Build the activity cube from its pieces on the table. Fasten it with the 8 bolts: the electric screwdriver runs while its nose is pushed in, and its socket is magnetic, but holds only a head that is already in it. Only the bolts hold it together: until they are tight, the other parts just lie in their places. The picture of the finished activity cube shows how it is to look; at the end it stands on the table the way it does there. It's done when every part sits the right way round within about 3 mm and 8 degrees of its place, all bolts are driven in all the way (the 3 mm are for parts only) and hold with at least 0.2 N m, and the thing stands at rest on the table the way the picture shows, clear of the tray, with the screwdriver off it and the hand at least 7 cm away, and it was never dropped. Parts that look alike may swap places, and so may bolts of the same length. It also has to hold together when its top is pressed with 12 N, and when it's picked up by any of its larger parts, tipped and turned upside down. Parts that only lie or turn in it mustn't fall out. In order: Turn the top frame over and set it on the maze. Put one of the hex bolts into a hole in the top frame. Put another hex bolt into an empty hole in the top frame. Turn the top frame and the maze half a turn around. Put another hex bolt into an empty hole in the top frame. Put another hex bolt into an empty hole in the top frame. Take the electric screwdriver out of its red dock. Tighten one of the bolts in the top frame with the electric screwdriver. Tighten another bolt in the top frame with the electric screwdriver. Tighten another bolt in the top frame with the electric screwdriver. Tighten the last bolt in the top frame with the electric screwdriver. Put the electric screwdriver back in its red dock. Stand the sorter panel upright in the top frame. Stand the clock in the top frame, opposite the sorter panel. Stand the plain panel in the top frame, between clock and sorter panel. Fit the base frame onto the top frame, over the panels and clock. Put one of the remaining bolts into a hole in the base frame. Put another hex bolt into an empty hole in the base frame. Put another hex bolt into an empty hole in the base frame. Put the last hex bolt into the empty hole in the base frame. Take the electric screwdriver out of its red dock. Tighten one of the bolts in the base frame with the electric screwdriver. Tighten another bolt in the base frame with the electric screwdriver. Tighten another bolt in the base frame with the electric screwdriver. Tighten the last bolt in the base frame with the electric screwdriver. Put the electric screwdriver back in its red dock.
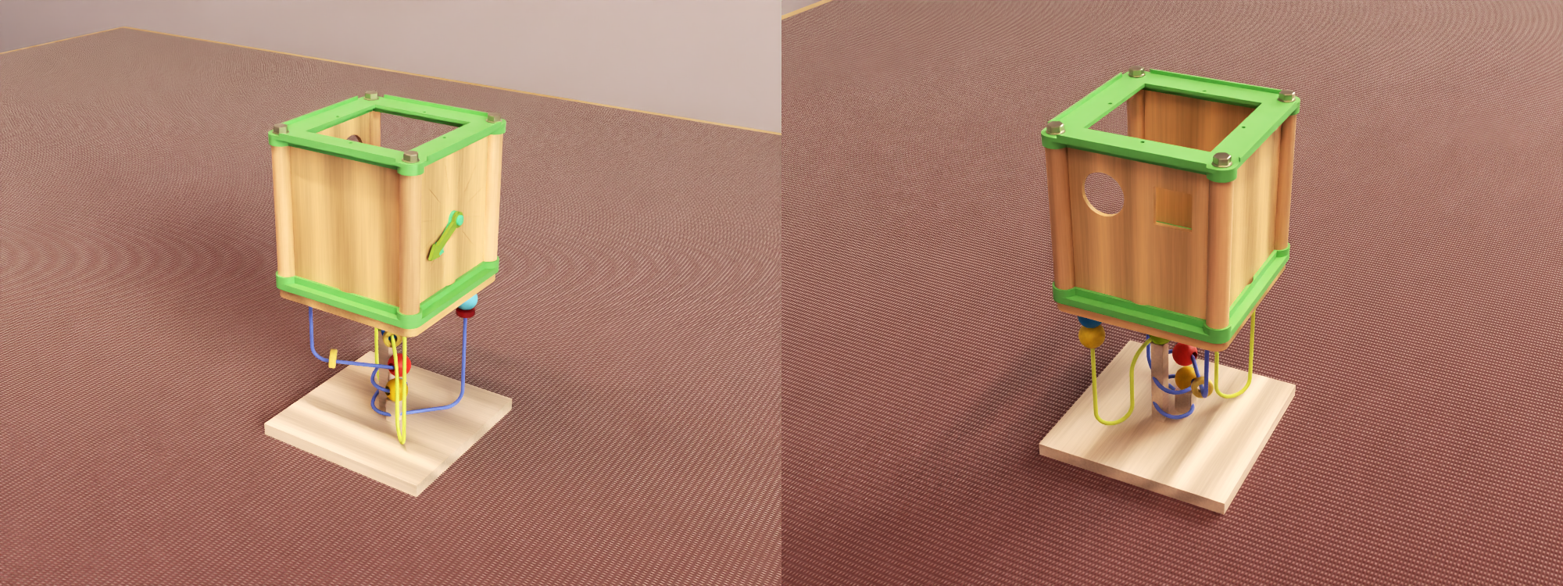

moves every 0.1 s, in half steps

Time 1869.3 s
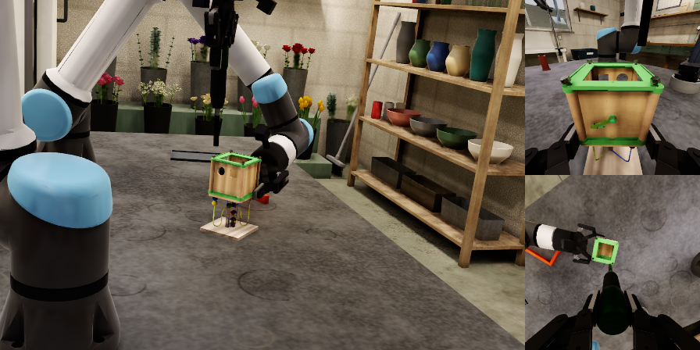C515 R483528542500600500477500403035 L497591549457526413410500544074

hold
hold
hold
hold
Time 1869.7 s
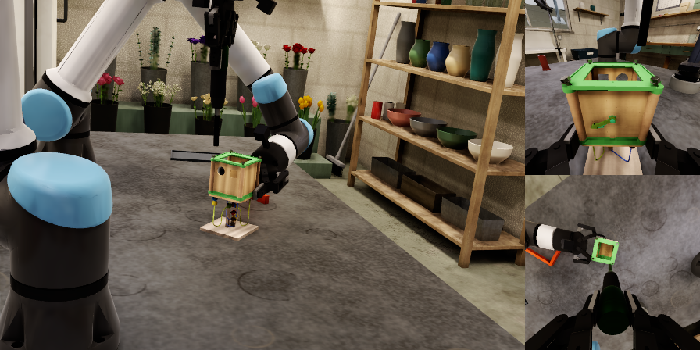C515 R483528542500600500477500403035 L497591549457526413410500544074

hold
hold
hold
hold
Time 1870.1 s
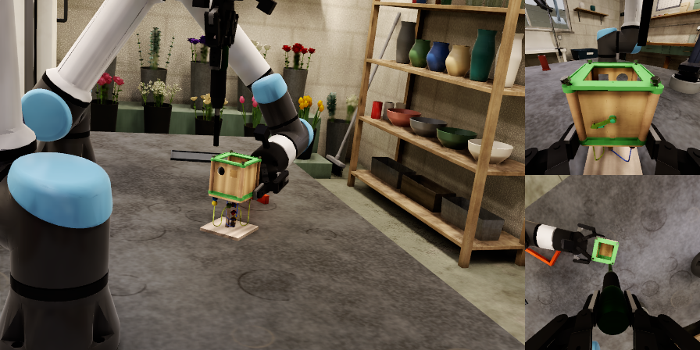C515 R483528542500600500477500403035 L497591549457526413410500544074

hold
hold
hold
hold
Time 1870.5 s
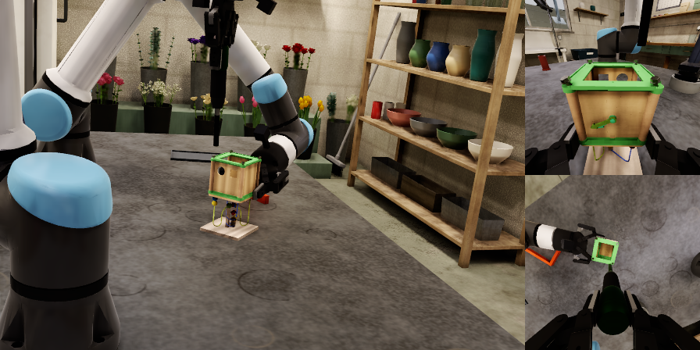C515 R483528542500600500477500403035 L497591549457526413410500544074

hold
hold
hold
hold
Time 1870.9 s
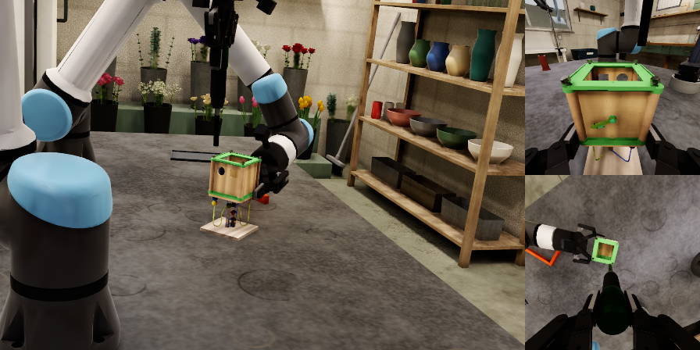C515 R483528542500600500477500403035 L497591549457526413410500544074

hold
hold
hold
hold
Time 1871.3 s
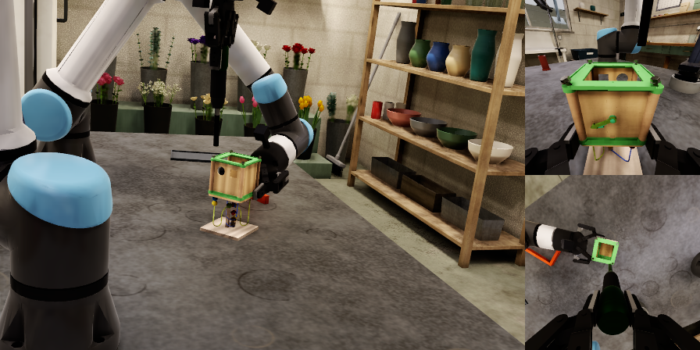C515 R483528542500600500477500403035 L497591549457526413410500544074

hold
hold
hold
hold
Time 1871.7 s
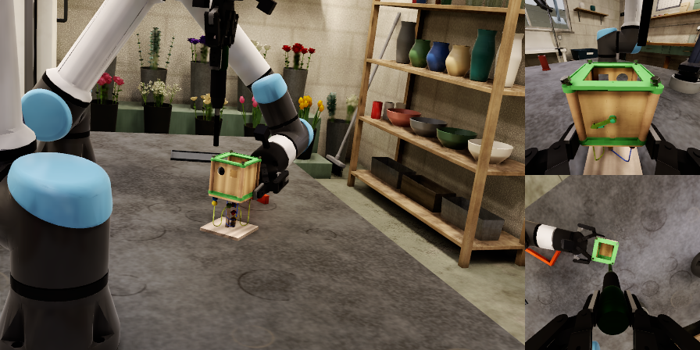C515 R483528542500600500477500403035 L497591549457526413410500544074

hold
hold
hold
hold
hold
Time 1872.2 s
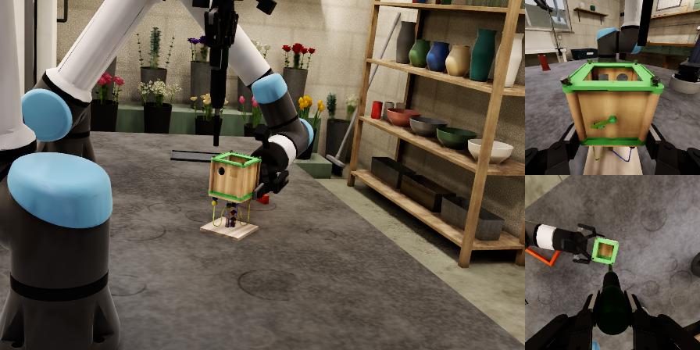C515 R483528542500600500477500403035 L497591549457526413410500544074

hold
hold
hold
hold
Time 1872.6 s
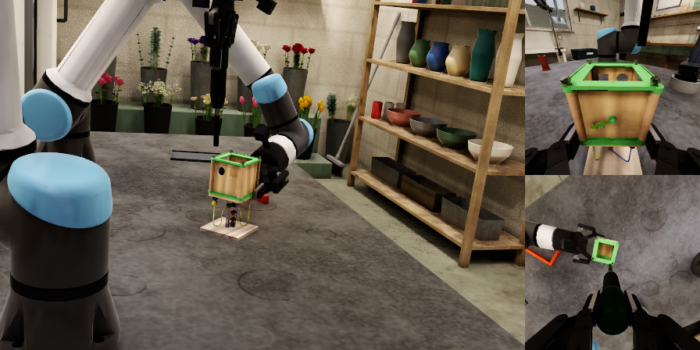C515 R483528542500600500477500403035 L497591549457526413410500544074

hold
hold
hold
hold
